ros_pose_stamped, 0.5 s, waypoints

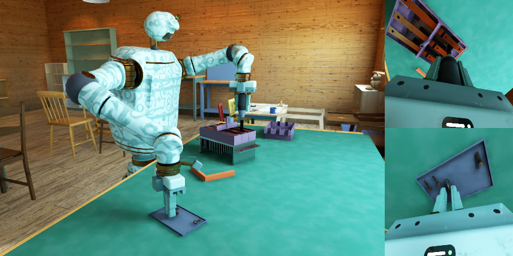R 429 -500 21, 0 1 -100, 81 -59 -1, 12. L 485 76 236, 1 -1 -100, 100 4 0, 37. Base. Camera 800 -1144 445, -41 88 -23, 91 41 -1
right_pose: {position: {x: 0.4291, y: -0.5000, z: 0.0212}, orientation: {x: -0.891, y: -0.453, z: 0.000, w: 0.003}}
right_gripper: {position: 0.0116}
left_pose: {position: {x: 0.4853, y: 0.0756, z: 0.2358}, orientation: {x: 0.694, y: 0.720, z: -0.002, w: 0.006}}
left_gripper: {position: 0.0366}
base: {forward: 0.0000, left: 0.0000, turn_left: 0.000}

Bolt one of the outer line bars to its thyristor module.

right_pose: {position: {x: 0.4282, y: -0.5006, z: 0.0150}, orientation: {x: -0.891, y: -0.455, z: -0.002, w: 0.002}}
left_pose: {position: {x: 0.4851, y: 0.0752, z: 0.2325}, orientation: {x: 0.694, y: 0.720, z: -0.002, w: 0.006}}
left_gripper: {position: 0.0269}
base: {forward: 0.0001, left: 0.0000, turn_left: 0.000}
